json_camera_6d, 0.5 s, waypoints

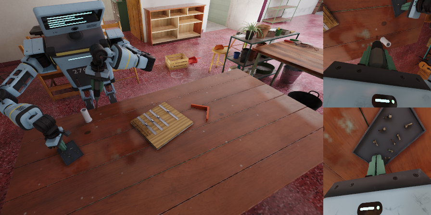R -570 235 895, 3 75 66, 18 64 -75, 2. L -363 -106 866, -28 76 59, -96 -17 -23, 34. Base. Camera 766, -3 -75 -66
{"right": {"position": [-0.570, 0.235, 0.895], "rotation": [0.983, -0.140, 0.117, 0.180, 0.642, -0.745], "gripper": 0.002}, "left": {"position": [-0.363, -0.106, 0.866], "rotation": [0.076, 0.631, -0.772, -0.958, -0.168, -0.232], "gripper": 0.034}, "base": [0.000, 0.000, 0.000]}

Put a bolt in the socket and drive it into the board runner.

{"right": {"position": [-0.570, 0.237, 0.896], "rotation": [0.983, -0.141, 0.117, 0.181, 0.640, -0.746], "gripper": 0.000}, "left": {"position": [-0.248, -0.084, 0.854], "rotation": [0.135, 0.635, -0.761, -0.867, -0.296, -0.402], "gripper": 0.000}, "base": [0.000, 0.000, 0.000]}
